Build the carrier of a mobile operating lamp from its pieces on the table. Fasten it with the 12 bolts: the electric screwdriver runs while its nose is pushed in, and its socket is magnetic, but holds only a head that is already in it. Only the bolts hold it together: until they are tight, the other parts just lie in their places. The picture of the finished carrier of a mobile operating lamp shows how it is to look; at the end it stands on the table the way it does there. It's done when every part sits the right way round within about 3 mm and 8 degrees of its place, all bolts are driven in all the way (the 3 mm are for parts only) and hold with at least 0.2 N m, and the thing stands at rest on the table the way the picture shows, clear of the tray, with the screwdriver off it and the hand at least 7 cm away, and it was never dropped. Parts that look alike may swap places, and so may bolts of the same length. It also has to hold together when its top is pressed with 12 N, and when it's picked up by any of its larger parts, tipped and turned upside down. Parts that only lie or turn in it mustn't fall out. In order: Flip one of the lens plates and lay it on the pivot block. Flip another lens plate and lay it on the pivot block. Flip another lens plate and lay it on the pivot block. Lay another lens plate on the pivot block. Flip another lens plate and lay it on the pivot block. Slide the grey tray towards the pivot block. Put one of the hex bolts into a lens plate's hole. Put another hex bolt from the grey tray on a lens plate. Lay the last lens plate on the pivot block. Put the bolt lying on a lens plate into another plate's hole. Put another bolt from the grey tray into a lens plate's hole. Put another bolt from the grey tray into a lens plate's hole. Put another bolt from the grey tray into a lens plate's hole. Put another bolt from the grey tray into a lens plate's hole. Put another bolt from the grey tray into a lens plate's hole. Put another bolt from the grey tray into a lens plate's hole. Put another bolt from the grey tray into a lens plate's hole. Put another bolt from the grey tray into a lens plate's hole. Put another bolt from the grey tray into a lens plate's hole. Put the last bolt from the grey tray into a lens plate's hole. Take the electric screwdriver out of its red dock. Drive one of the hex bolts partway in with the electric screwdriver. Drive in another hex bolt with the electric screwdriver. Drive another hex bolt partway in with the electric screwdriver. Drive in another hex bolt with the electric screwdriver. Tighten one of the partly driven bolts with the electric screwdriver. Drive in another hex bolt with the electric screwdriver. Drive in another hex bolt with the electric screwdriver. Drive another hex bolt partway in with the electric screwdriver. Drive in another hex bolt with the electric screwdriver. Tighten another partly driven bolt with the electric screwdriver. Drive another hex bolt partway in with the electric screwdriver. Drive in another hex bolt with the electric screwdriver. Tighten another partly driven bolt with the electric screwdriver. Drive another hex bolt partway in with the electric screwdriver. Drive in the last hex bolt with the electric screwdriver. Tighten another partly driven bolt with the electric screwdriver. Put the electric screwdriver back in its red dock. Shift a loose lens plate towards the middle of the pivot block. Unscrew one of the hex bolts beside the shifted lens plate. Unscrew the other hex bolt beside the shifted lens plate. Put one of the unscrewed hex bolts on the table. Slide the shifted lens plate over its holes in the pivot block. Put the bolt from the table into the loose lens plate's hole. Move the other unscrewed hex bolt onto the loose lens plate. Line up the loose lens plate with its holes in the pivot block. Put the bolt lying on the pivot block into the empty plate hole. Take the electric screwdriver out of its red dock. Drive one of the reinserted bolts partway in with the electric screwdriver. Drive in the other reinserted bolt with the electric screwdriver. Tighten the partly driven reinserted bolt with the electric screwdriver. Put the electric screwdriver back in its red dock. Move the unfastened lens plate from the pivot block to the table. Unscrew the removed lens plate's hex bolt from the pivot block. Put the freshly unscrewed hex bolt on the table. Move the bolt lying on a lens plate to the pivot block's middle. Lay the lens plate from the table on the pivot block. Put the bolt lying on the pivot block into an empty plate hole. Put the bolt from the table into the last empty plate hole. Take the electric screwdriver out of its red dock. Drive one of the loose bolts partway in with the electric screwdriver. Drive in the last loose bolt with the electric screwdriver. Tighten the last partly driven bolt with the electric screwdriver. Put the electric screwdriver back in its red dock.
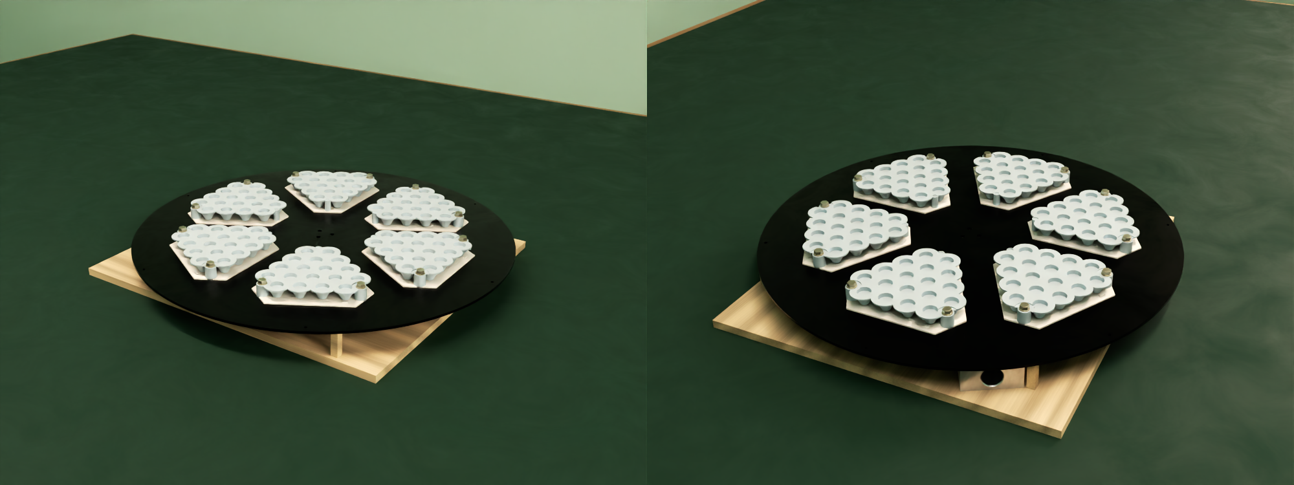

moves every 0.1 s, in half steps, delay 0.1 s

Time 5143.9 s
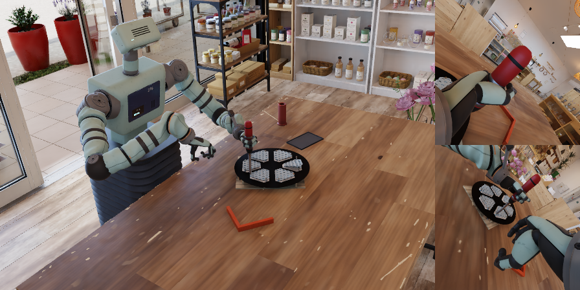C529 R471712604501600501598499522018t514518591i514560592m505536562e386691568 L512708614461504408408492538000t529447586i517470559m505470558e489728730

hold
hold
Lm499490489
hold
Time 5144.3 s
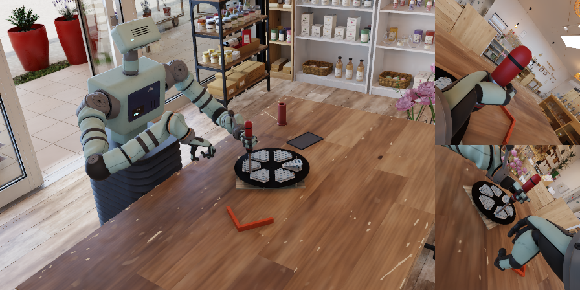C529 R471712604501600501598499522018t514518591i514560592m505536562e386691568 L512708614461504408408492538000t529447586i517470559m504470558e489728730

hold
Lm500490489
hold
hold
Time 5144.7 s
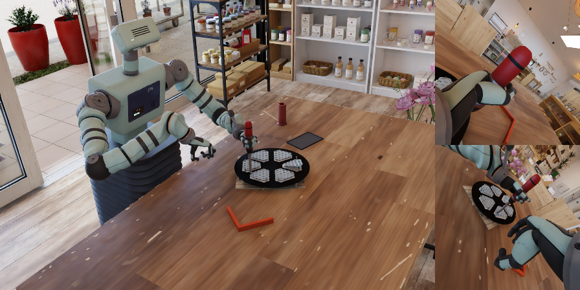C529 R471712604501600501598499522018t514518591i514560592m505536562e386691568 L512708614461504408408492538000t529447586i516470559m504471558e489728730

Lm501490489
hold
hold
hold
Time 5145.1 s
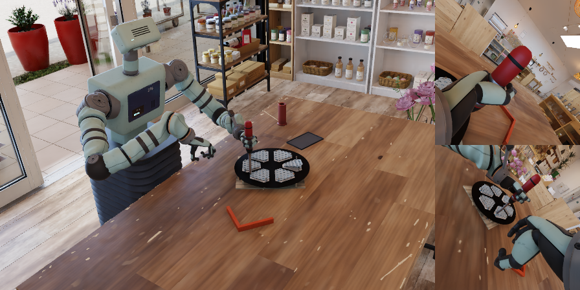C529 R471712604501600501598499522018t514518591i514560592m505536562e386691568 L512708614461504408408492538000t529447586i516470559m505471558e489728730

hold
hold
hold
hold
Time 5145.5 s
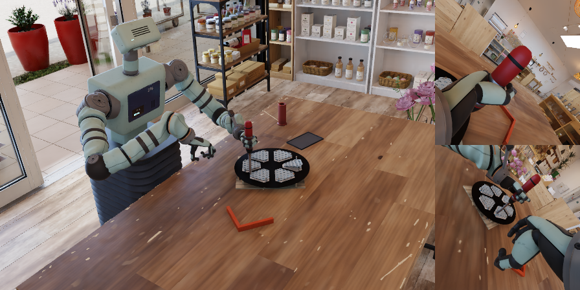C529 R471712604501600501598499522018t514518591i514560592m505536562e386691568 L512708614461504408408492538000t529447586i516470559m505471558e489728730

hold
hold
hold
hold
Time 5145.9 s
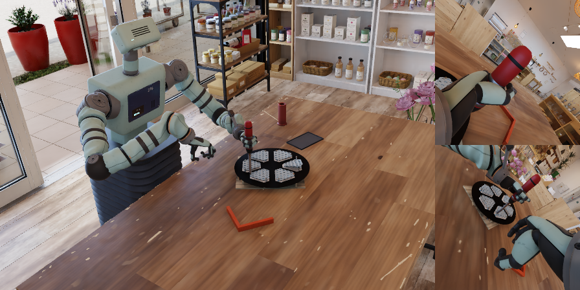C529 R471712604501600501598499522018t514518591i514560592m505536562e386691568 L512708614461504408408492538000t529447586i516470559m505471558e489728730

hold
hold
Lm500490490
hold
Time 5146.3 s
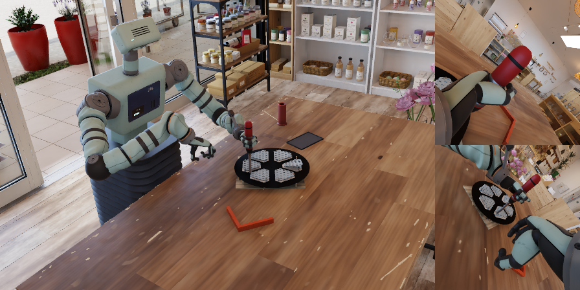C529 R471712604501600501598499522018t514518591i514560592m505536562e386691568 L512708614461504408408492538000t529447586i516470559m505471558e489728730

hold
hold
hold
hold
